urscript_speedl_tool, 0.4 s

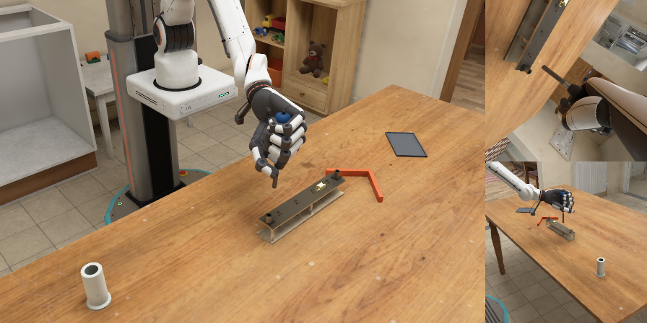R 48 492 735, -37 17 -91, 91 26 -32, 0, tips 49 92 145, 29 58 91, 8 55 94, -13 49 88, -29 46 85. Base. Camera 717, 1 55 84, 100 -1 0

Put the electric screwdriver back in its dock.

speedl(in_tool([0.013, -0.146, 0.168, 0.37, 0.12, 0.04]), a=5)
rq_move(255)
set_thumb([0.000, 0.000, 0.000])
set_index([0.000, 0.000, 0.000])
set_middle([0.000, 0.000, 0.000])
set_ring([0.000, 0.000, 0.000])
set_little([0.000, 0.000, 0.000])
set_base([0.000, 0.000, 0.000])
